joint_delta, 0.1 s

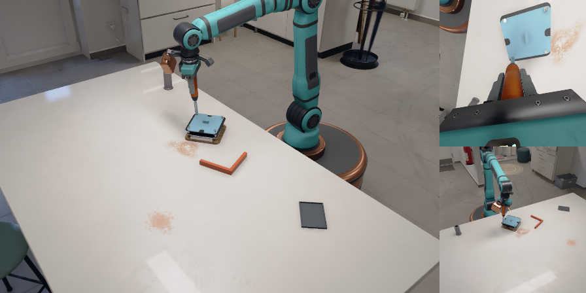R joints -16 3 98 -4 84 45, 647 150 941, -8 -9 -99, 47 87 -12, 31. Base. Camera 948 1628 1691, -22 -79 -57, -96 27 0

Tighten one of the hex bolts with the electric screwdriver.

R480471535468446527469 B500500500
